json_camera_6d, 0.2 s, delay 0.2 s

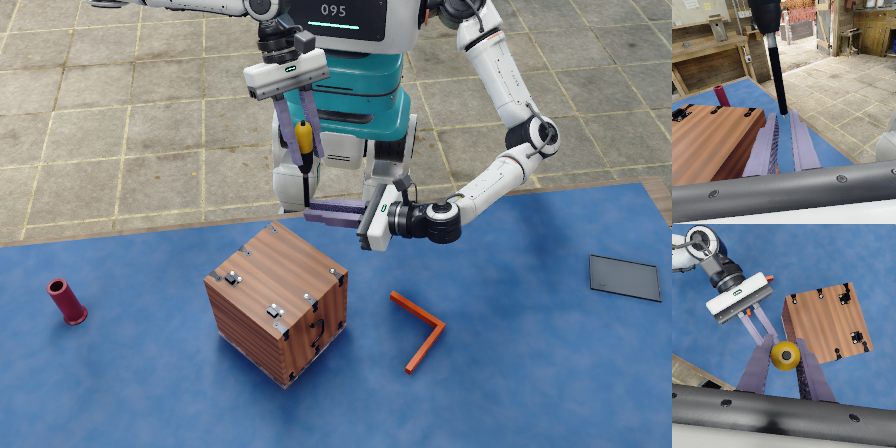R -50 -122 1022, 21 87 44, -88 37 -30, 30. L -44 -26 1147, -91 -9 41, 34 -73 59, 16. Base. Camera 1091, 1 -63 -78
{"right": {"position": [-0.050, -0.122, 1.022], "rotation": [0.423, 0.319, -0.848, -0.880, 0.367, -0.301], "gripper": 0.030}, "left": {"position": [-0.044, -0.026, 1.147], "rotation": [-0.245, -0.679, -0.692, 0.344, -0.729, 0.593], "gripper": 0.016}, "base": [0.000, 0.000, 0.000]}

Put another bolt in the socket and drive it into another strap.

{"right": {"position": [-0.049, -0.122, 1.021], "rotation": [0.422, 0.316, -0.850, -0.880, 0.367, -0.301], "gripper": 0.000}, "left": {"position": [-0.044, -0.026, 1.148], "rotation": [-0.245, -0.678, -0.693, 0.344, -0.729, 0.592], "gripper": 0.010}, "base": [0.000, 0.000, 0.000]}
